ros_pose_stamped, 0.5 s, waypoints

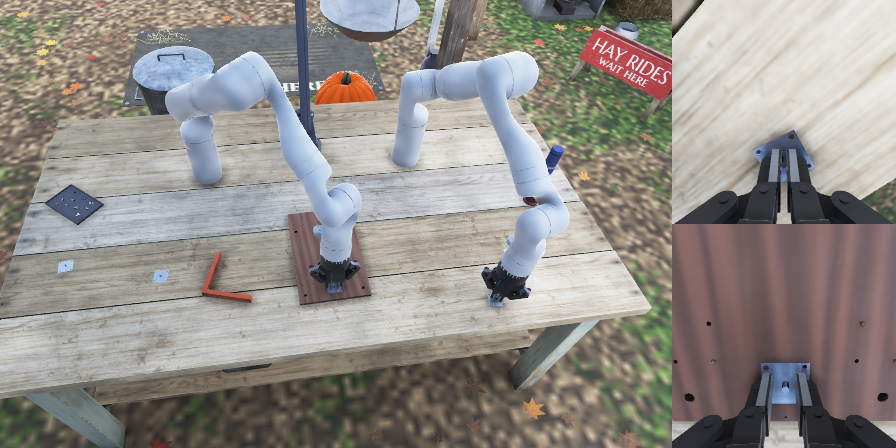R 537 12 795, 0 0 -100, -1 100 0, 18. L 630 440 790, 0 0 -100, 66 75 0, 4. Camera 1171 -114 1844, -61 12 -78, 15 99 3
right_pose: {position: {x: 0.5367, y: 0.0120, z: 0.7951}, orientation: {x: 0.007, y: -1.000, z: 0.002, w: 0.000}}
right_gripper: {position: 0.0180}
left_pose: {position: {x: 0.6299, y: 0.4398, z: 0.7898}, orientation: {x: -0.354, y: -0.935, z: 0.000, w: 0.001}}
left_gripper: {position: 0.0040}

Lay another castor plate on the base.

right_pose: {position: {x: 0.5288, y: -0.0297, z: 0.8360}, orientation: {x: -0.033, y: -0.999, z: -0.001, w: -0.001}}
left_pose: {position: {x: 0.6151, y: 0.3991, z: 0.8302}, orientation: {x: -0.297, y: -0.955, z: 0.000, w: 0.002}}
left_gripper: {position: 0.0000}
